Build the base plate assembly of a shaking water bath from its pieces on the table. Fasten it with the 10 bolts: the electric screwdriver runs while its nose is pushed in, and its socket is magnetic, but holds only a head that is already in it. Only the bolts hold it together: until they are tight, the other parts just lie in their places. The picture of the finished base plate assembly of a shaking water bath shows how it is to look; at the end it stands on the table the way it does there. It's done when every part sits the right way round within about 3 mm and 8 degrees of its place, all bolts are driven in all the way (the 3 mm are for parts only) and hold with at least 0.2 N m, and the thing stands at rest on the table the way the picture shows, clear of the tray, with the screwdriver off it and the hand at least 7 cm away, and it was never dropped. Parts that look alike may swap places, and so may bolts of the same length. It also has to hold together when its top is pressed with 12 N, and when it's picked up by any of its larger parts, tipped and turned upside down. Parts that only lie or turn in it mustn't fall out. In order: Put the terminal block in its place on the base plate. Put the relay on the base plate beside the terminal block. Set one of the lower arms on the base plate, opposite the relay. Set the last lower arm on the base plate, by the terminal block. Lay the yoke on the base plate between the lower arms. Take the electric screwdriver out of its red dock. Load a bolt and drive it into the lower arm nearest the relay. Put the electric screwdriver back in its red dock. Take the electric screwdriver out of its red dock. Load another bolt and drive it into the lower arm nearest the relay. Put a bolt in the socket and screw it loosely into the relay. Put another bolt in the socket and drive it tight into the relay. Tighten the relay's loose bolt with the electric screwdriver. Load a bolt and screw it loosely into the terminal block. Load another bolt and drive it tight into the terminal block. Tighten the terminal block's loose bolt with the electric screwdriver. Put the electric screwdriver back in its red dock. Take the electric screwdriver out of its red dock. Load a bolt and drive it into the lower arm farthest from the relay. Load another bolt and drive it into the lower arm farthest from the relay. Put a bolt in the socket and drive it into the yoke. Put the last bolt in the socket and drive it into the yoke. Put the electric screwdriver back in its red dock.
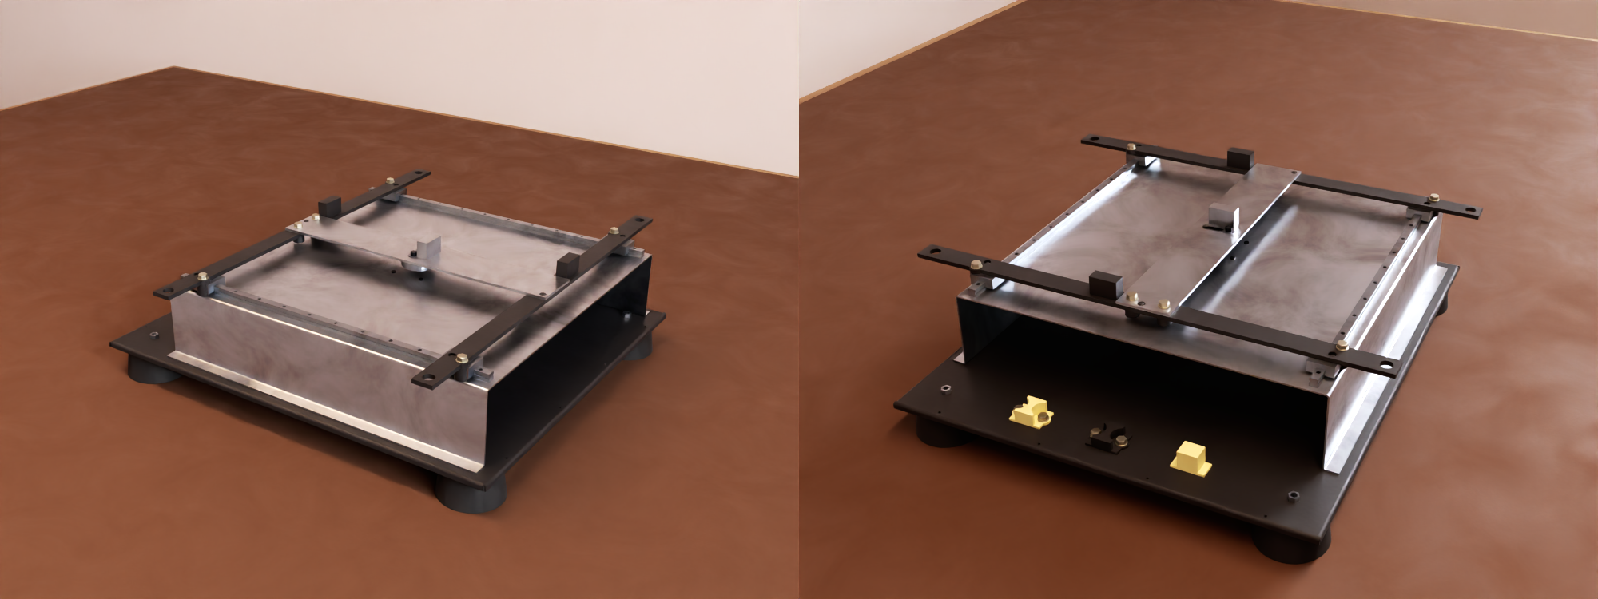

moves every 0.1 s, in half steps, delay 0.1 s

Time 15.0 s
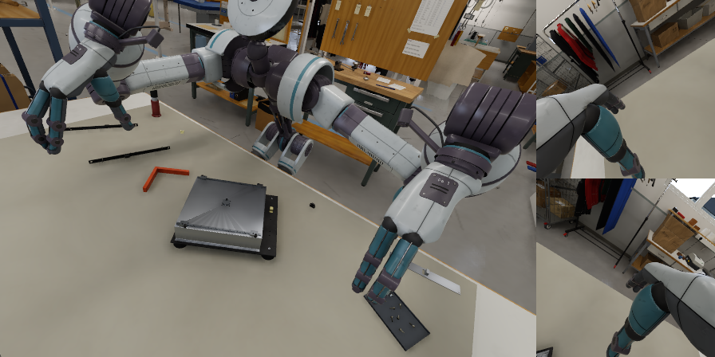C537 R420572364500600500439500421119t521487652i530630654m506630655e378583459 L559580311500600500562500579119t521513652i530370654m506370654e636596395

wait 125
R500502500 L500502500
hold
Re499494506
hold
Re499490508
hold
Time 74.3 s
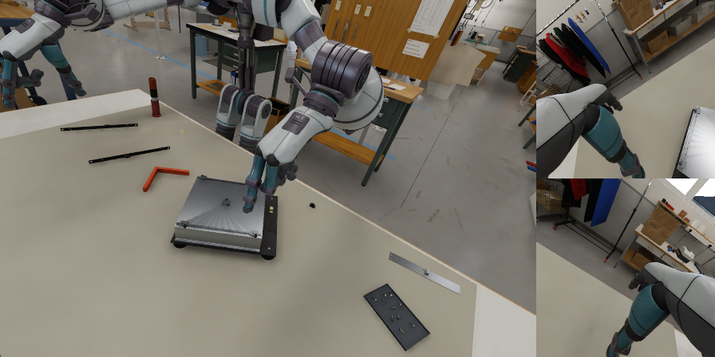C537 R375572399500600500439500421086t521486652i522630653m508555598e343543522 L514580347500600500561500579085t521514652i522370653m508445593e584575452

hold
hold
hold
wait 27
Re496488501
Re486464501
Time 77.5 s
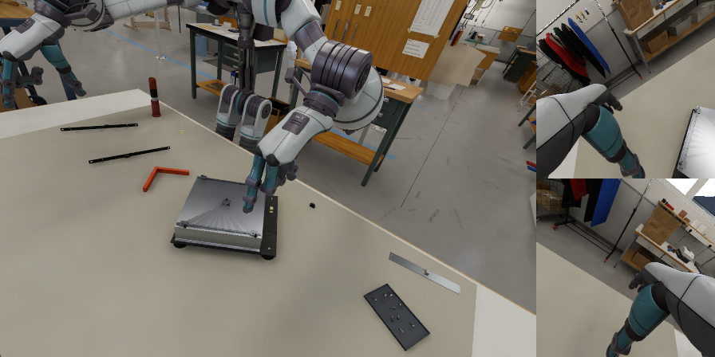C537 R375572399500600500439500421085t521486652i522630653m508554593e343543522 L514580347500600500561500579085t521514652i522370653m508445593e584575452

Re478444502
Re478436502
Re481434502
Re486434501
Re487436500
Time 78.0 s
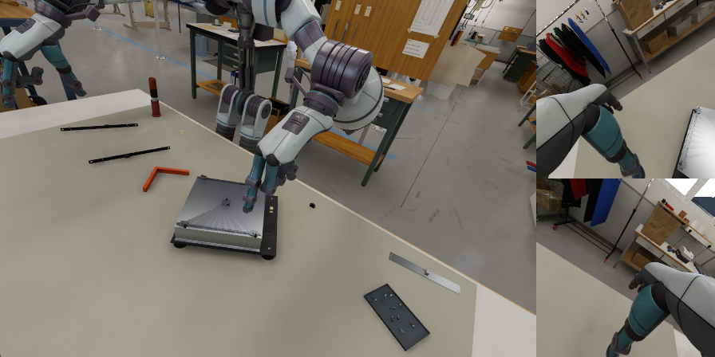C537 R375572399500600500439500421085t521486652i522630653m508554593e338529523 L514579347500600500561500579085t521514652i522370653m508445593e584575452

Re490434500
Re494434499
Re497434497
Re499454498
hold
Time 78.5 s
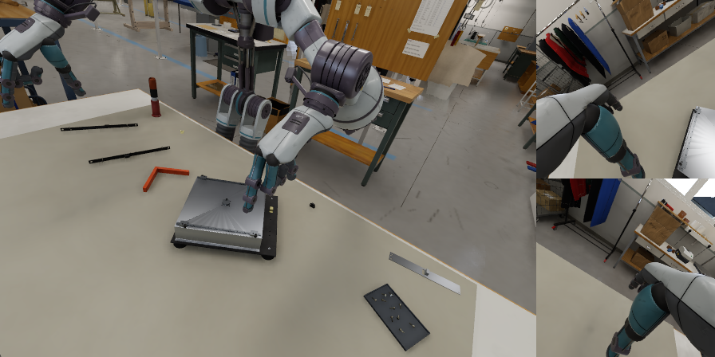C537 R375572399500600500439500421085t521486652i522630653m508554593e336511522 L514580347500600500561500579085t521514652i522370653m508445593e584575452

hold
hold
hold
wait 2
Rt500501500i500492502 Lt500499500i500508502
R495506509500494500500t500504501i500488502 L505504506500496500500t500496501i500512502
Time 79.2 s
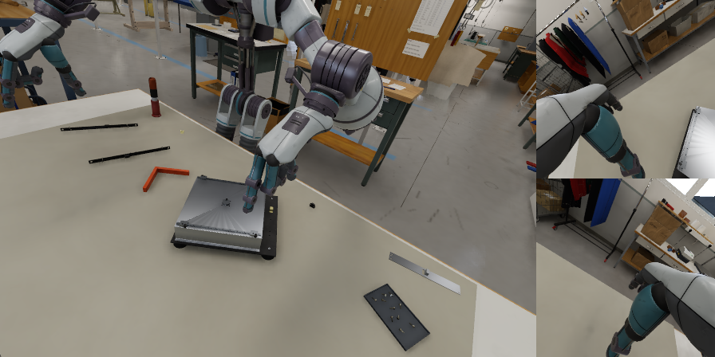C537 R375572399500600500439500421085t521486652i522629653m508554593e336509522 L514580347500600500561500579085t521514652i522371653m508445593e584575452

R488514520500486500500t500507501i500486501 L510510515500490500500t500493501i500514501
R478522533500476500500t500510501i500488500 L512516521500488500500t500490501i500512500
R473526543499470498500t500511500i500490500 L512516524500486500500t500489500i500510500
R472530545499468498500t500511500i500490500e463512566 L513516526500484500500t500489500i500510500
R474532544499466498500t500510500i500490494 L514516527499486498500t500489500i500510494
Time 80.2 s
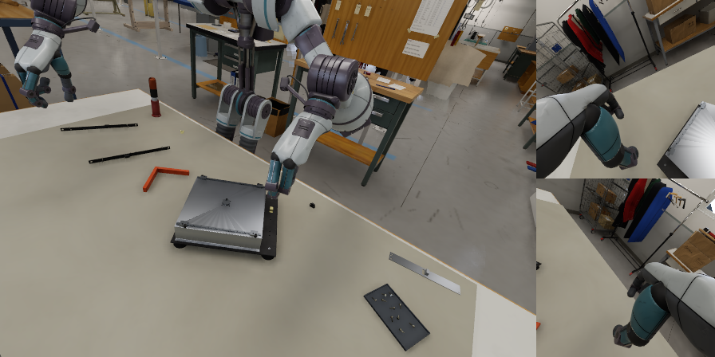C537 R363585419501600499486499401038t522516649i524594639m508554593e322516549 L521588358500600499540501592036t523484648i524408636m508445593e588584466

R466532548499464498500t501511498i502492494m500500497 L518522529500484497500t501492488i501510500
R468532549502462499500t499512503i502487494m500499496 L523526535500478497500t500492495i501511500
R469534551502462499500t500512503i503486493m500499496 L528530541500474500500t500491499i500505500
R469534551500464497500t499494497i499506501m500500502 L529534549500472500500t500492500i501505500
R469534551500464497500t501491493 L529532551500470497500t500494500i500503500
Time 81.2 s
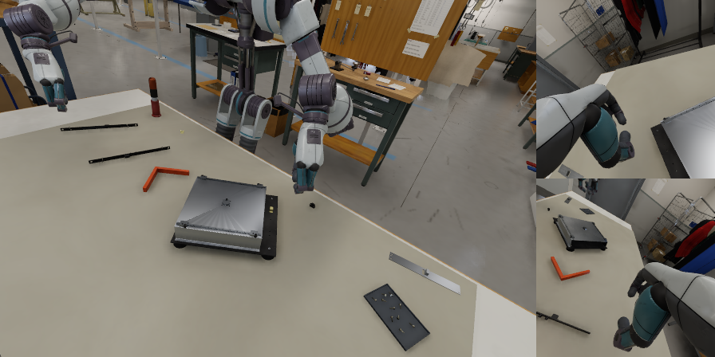C537 R347604446502600499554498416029t524524634i524592635m508554593e317525575 L535604381500600499492501600005t524462632i527427634m508445592e587600495

R469534548502464499500 L530536550500470497500t501490497i501507497m500500496
R469534548502462499500 L533538553500468497500t499502504i498490505m500500503
R470536549502462499500 L534540558500466500500t499505504m500500503
R470534549502462499500e504516505 L533542561500466500500t499505503m500500503
R469534548502462499500 L535542562500464497500m500499502
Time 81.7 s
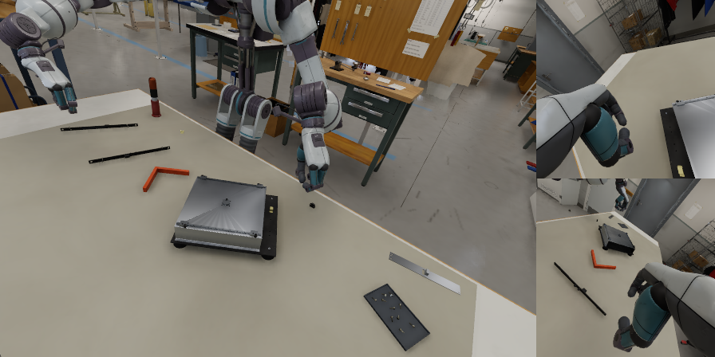C537 R339613459503600499580497440029t524524633i524592635m508554593e317532581 L545614396501600498462502593000t524457632i527426635m508446592e582608513

R468534546502464499500 L533542561500464497500t500501501
R468538549503464500500 L530544560502464499500m500500501
R468534549503462500500e502508493 L532542559502464499500e470514562
R468532549503462500500 L532542559500464497500
R469534548503462500500 L535544559500464497500
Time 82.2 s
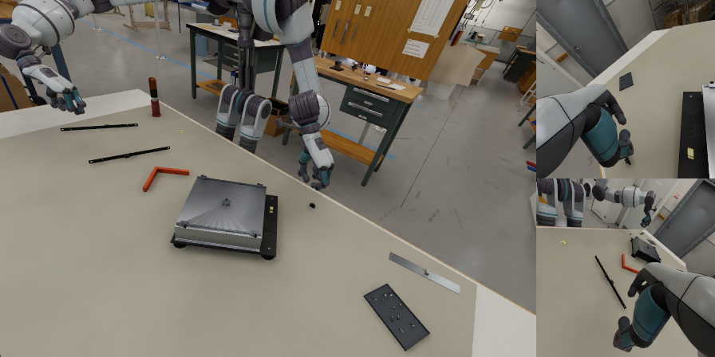C537 R331621472503600499595497468029t524524633i524592635m508554593e318536581 L553624411501600498436502577003t524459633i527425635m508446593e574613533

R469536548503462500500 L535546562502464499500e481502559
R469534548501462502500 L533544561502464499500e517484550
R469532548501462502500 L534544558502464499500e538472544
R470530549503464500500 L532548549500470500500e530476537
R472532548503464500500 L526554536500478500500e531476529
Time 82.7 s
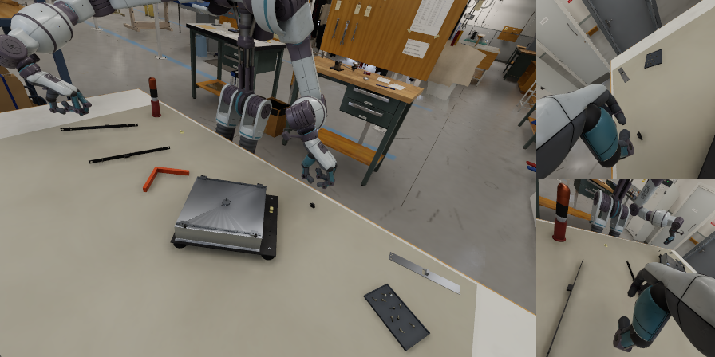C537 R322631486504600499600496507029t524524633i524592635m508554593e319539580 L564637429503600498412503548003t524459633i527425635m508446593e573611549

R474542554504462502500 L513552523502486499500e525482516
R468524543500462503500 L501532504
R476528540503468500500 L501522502
R485526530504478502500 L501512502
R490510516503488503500
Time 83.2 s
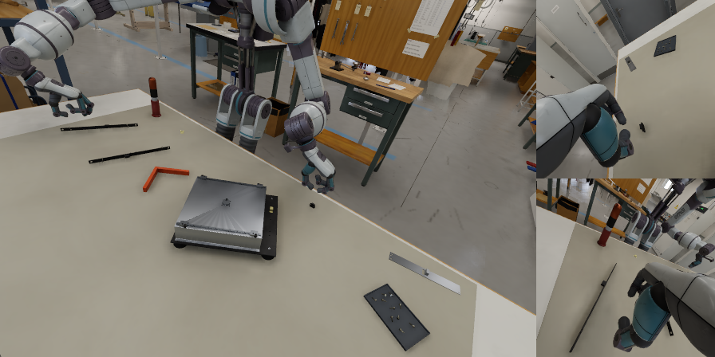C537 R315640499504600500592496538029t524524633i524592635m508554593e320541579 L567647433503600499409504540003t524459633i527425635m508446593e577608553

hold
hold
hold
hold
hold
hold
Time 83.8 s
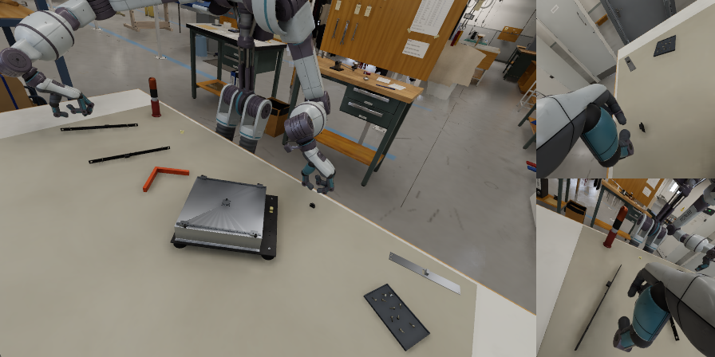C537 R314641500503600501591497541029t524524633i524592635m508554593e320541579 L566647433503600499409503541003t524459633i527425635m508446593e577608553

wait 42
L502502499500504500500t500496500i500503500
L505510496501510502500t500498499i500501499
L512520493501518502500t501493497i501506497m500500497
L517528489503526503500t501489495i502511495m500501496
L517530489501528504500t501486494i502513494e543468512
Re497494497 L512524490500524503500t501490496i502509497m500500496
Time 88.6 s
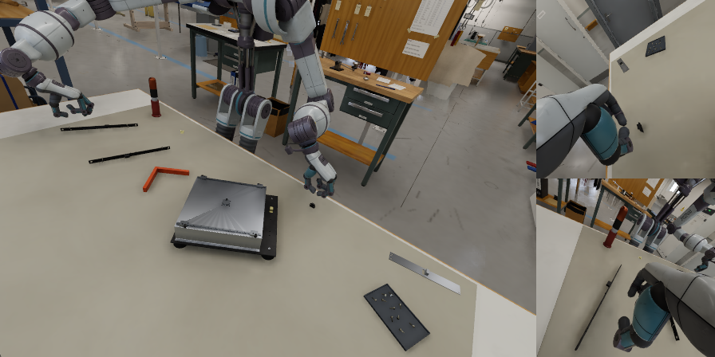C537 R314641500503600501591497541029t524524633i524592635m508554593e320541579 L569651431502600500415502552000t525452631i528431633m508446591e582604555

L508516494500516503500t499505503i499495504m500500503
R495490494 Lm500500503
Lm500499505
L501502502m500499502
hold
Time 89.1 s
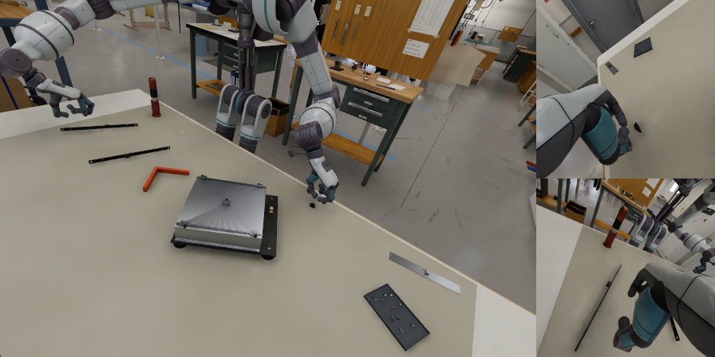C537 R315641500503600502591496541029t524524633i524592635m508554593e320541579 L570655430500600501422500562000t524454633i527429635m509446592e588600556

hold
L500506500
L500518500
L499526498
L495524494
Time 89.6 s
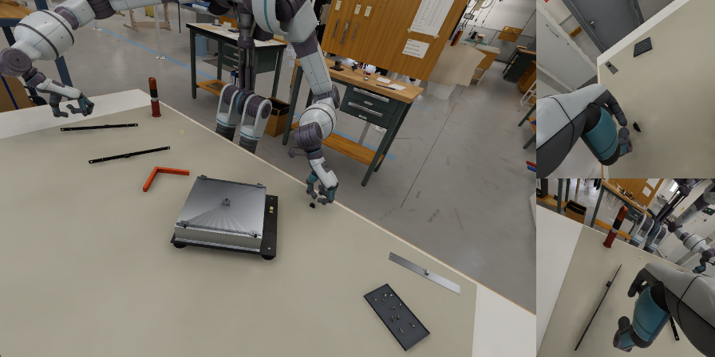C537 R314641500503600501591497541029t524524633i524592635m508554593e320541579 L570657430500600500422500562000t524454633i527429635m509446593e587601556

L492514491e500504490
L491506489
L491500489
L491498489
L492490491t500503500i499497500
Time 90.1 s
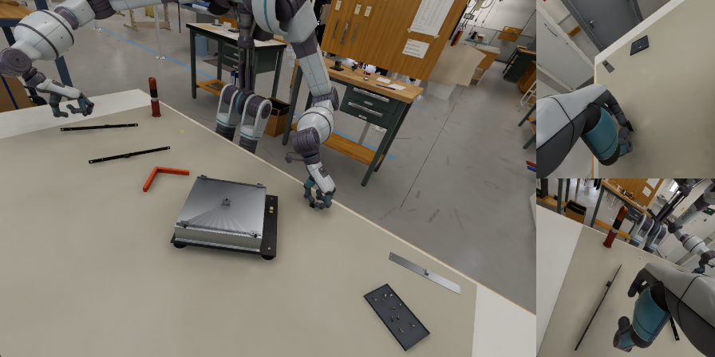C537 R314641500503600501591497541029t524524633i524592635m508554593e320541579 L568660427500600500422500562000t524454633i527429636m509446593e586602554

L496474495t500504500i499496500
L498458504t500504500
L498446514e516486507
Re500500500 L498446520
L499456518
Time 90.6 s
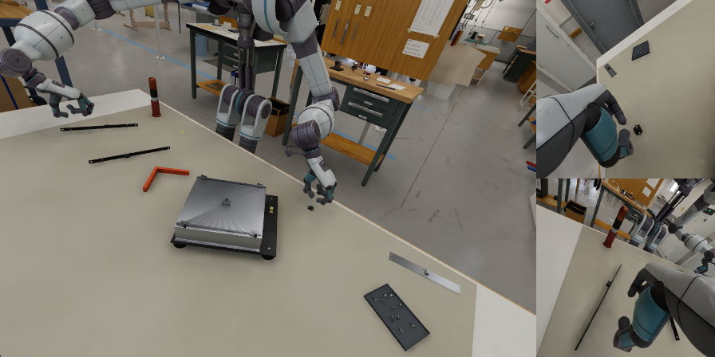C537 R315641500503600502591497541029t524524633i524592635m508554593e320541578 L567651427500600500422500562002t524458633i527425636m509446593e587601553

L503478516
L497484503
L500498500
hold
hold
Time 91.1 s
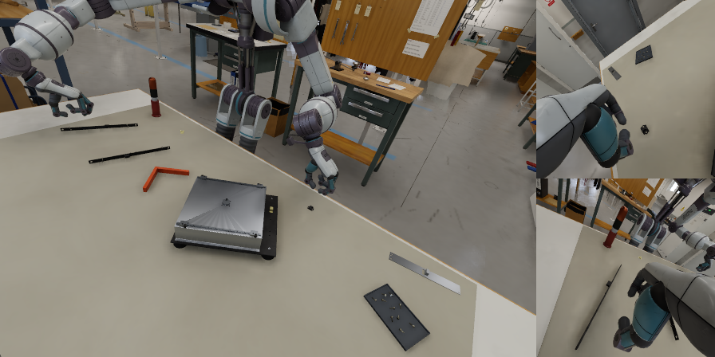C537 R314641500503600501591497541029t524524633i524592635m508554593e320541579 L567645430500600500422500562003t524459633i526425636m509446593e589600555

hold
hold
hold
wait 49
L497506497500498500500
L495518491499492498500
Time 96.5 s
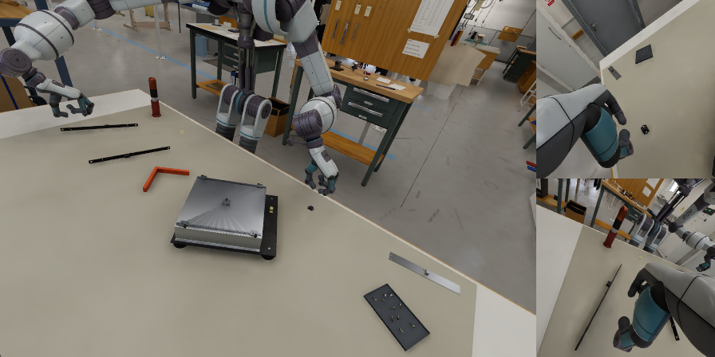C537 R314641500503600501591497541029t524524633i524592635m508554593e320541579 L567645430500600500422500562003t524459633i526425636m509446593e589600555

L493532482497486497500
L492546471497480497500
L492552471499480496500e461534464
L494546479499488496500
L497534490499494498500
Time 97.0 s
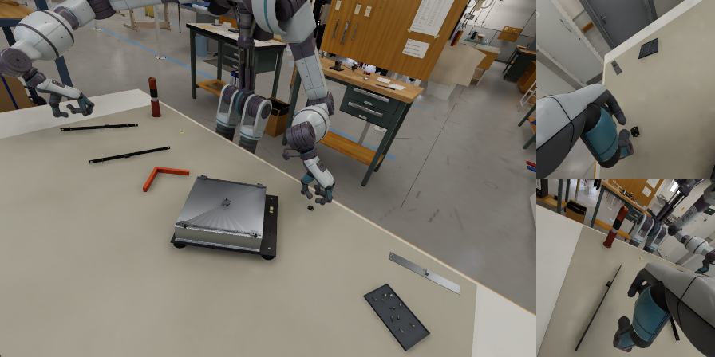C537 R314641500503600502591497541029t524524633i524592635m508554593e320541578 L566655425502600499414502551003t524459633i526425636m509446593e580607549

L502526499
L500516500
L497510500
L500508500
L500506500
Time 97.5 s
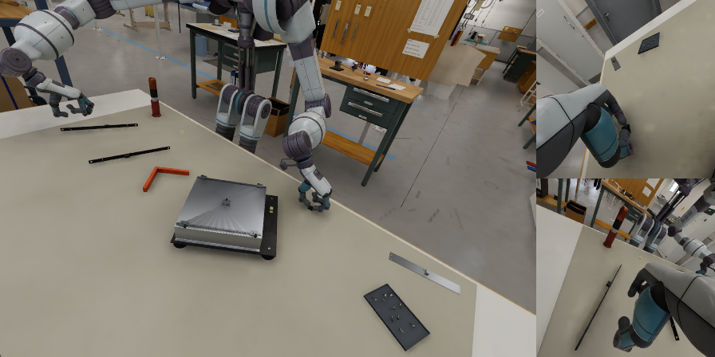C537 R314641500503600501591497541029t524524633i524592635m508554593e320540578 L565661423503600499413503548003t524459633i526425636m509446593e577609547

L500504500
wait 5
L500502500
L500504500
hold
hold
Li500499500
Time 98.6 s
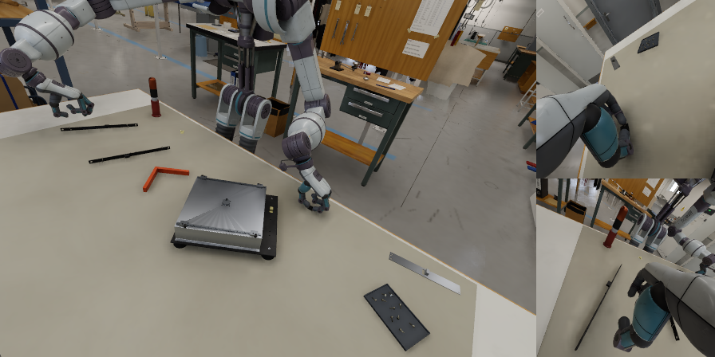C537 R314641500503600501591497541029t524524633i524592635m508554593e320540578 L565662423503600498413503548003t524459633i527425635m509446593e577609548

hold
hold
Lt501501501i500499501
L500500500
hold
L500500500
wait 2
Li499500500
hold
Lt500498500i500502500
Lt500495500i501505500
hold
Lt500496500i500499500
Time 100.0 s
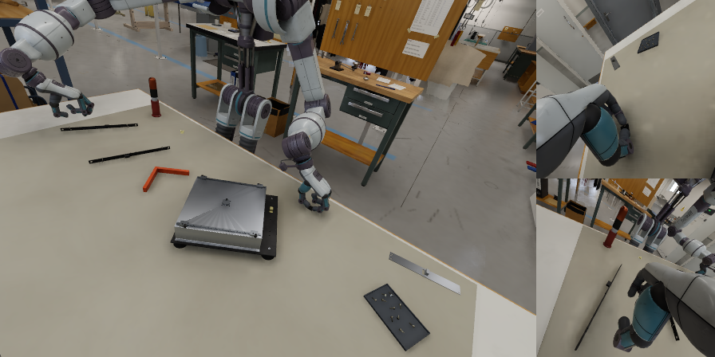C537 R314641500503600501591497541029t524524633i524592635m508554593e320540578 L565662423503600498413503548000t525456633i527427636m509446593e577609548

Lt500500499i500501499
Lt500498498i500504498m500500498
Lt500497497i501506497m500501496
hold
Lt501495498i501506498m500500496
Lm500500496
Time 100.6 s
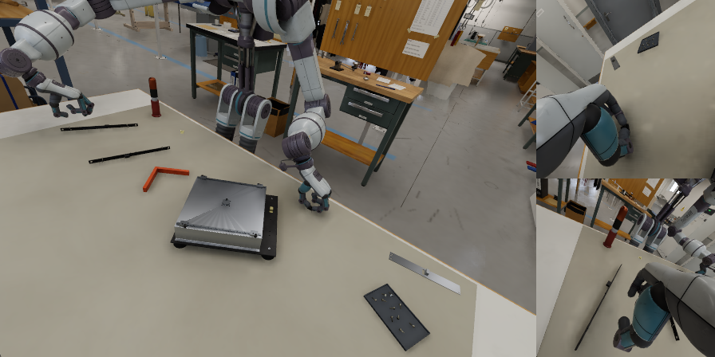C537 R314641500503600501591497541029t524524633i524592635m508554593e320540578 L565662423503600498413503548000t524456633i527427635m509446590e577609548

L500498500m500500496
Lm500500496
Lt500494498i501506497m500500496
Lt500495498m500500496
Lm500500496
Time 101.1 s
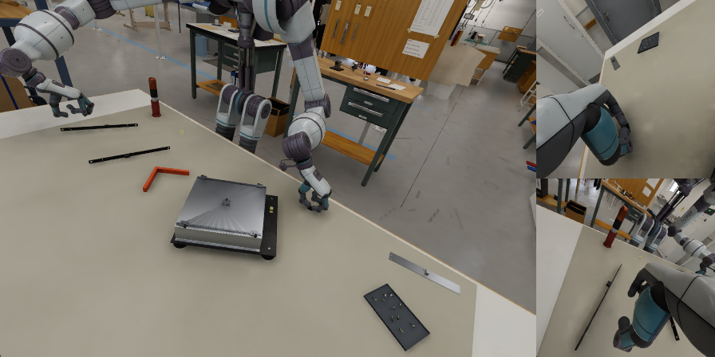C537 R314641500503600501591497541029t524524633i524592635m508554593e320540578 L565662423503600498413503548000t525455633i527430635m509446584e577609548

Lm500499497
hold
Li501505498m500498499
hold
L500496500m500499499
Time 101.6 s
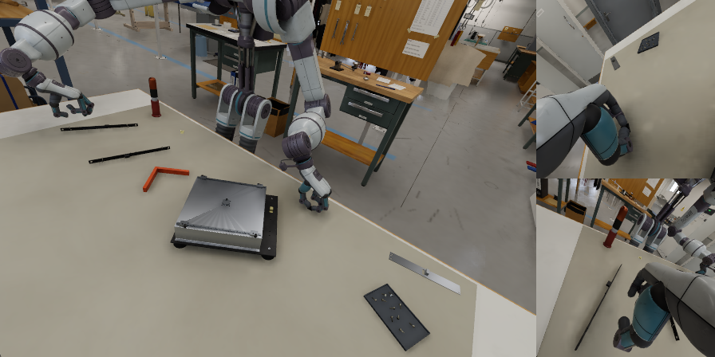C537 R314641500503600501591497541029t524524633i524592635m508554593e320540578 L565662423503600498413503548000t524454633i527430635m509445579e577609548

L500484500
L497464497500502500500e512496493
L492444493500506500500
L483442488502514499500
L465454472501524502500e531488468
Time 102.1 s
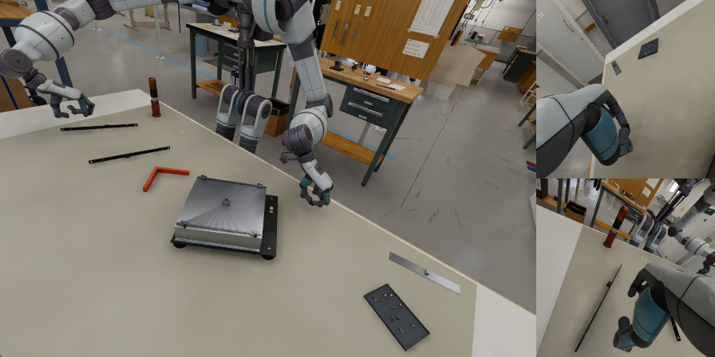C537 R315641500503600502591497541029t524524633i524592635m508554593e320541579 L564653423503600498414504551000t524454633i527430635m509444578e579609547

L455474467504532502500
L453482464503536500500
L449480459501536502500
L450484460503536503500e528484455
L450486460503536503500
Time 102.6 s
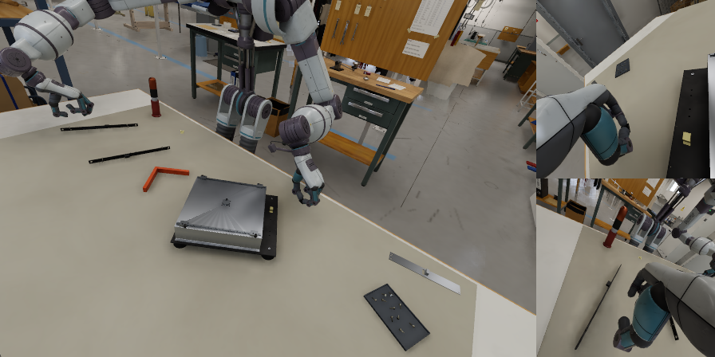C537 R314641500503600501591497541029t524524633i524592635m508554593e319541579 L551645413503600500434502575000t524454633i527430635m509444578e587605536

L450486460503536503500
L451488462503536503500e525480452
L451486465503536503500
L451482465501536502500
L451486465503534503500
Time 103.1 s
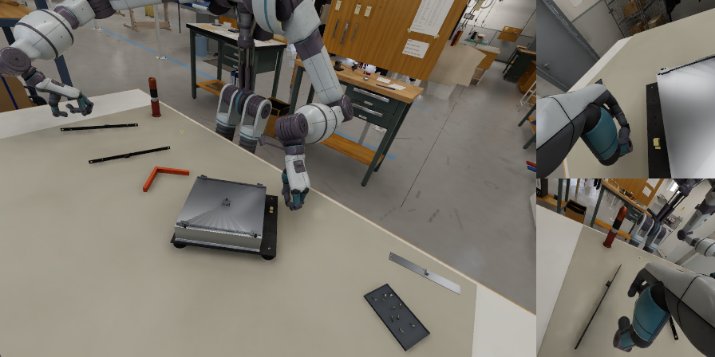C537 R314640500503600501591497541029t524524633i524592635m508554593e320540578 L537641403502600502463499593000t524454633i527430635m509444578e593600522

L450490460501534504500e519478444
L453500461501534504500
L463522470503528503500
L480544485501516502500
L493554498
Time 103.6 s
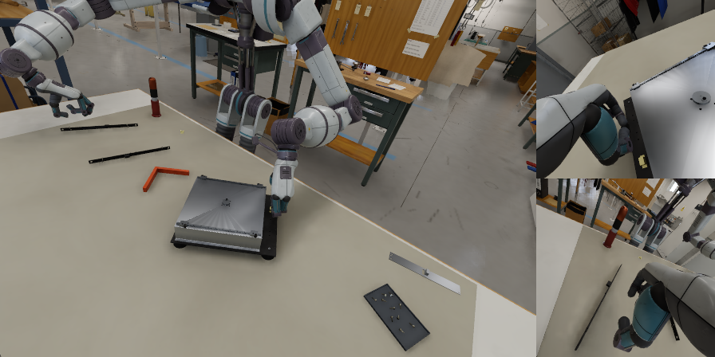C537 R314641500503600502591497541029t524524633i524592635m508554593e320541579 L526643394502600504491497600000t524454633i527430635m509444578e597595508

L500546503498502501500
L501530502
L501514502
L500506500
hold
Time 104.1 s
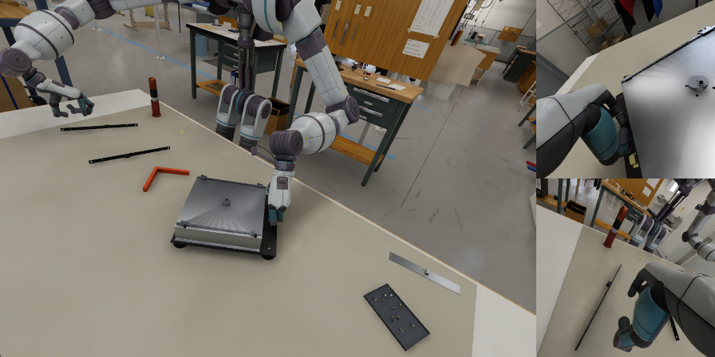C537 R314641500503600501591497541029t524524633i524592635m508554593e320541579 L525651394501600503493497600000t524454633i527430635m509444578e595597510

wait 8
Lt501496498
hold
hold
L500504500
L501510502
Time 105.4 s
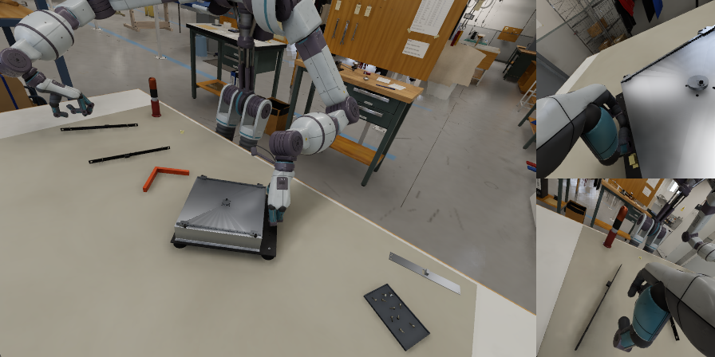C537 R314641500503600501591497541029t524524633i524592635m508554593e320541579 L525651394501600503493497600000t524455633i527430635m509444578e595598510

L501514502
L500514503498500501500
L498510501
L501506502
hold
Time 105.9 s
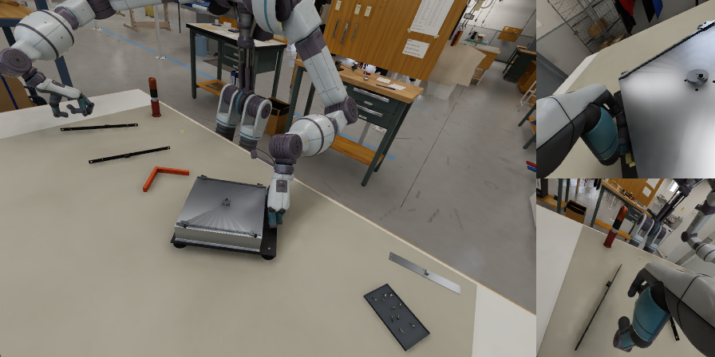C537 R314641500503600501591497541029t524524633i524592635m508554593e320541579 L525655395501600503493497600000t524455633i527430635m509444578e595598511

L500504500
hold
hold
Lt501495498
hold
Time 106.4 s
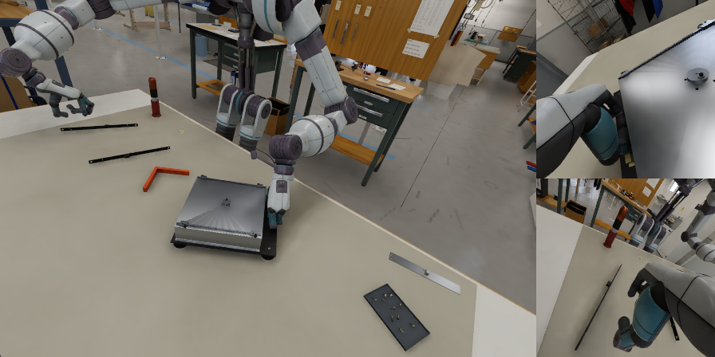C537 R314641500503600501591497541029t524524633i524592635m508554593e320541579 L525655395501600503493498600000t524455633i527430635m509444578e594598511

hold
Lt501496498i501504498
Lt500498499i500502499
Lt500501500i500499500
hold
hold
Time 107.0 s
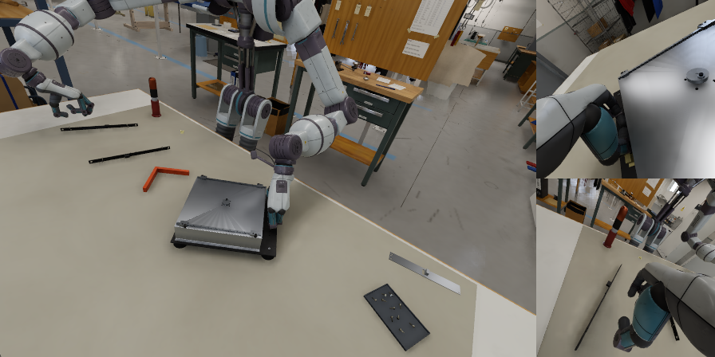C537 R314641500503600501591497541029t524524633i524592635m508554593e320541579 L525655395501600503493498600000t524455633i527430635m509444578e594598511

Lt500502500i500497500m500500502
Lt500503500i499496500m500501507
Li499496500m500502509
Lm500501507
Lt500502500m500500504
Lm500500502
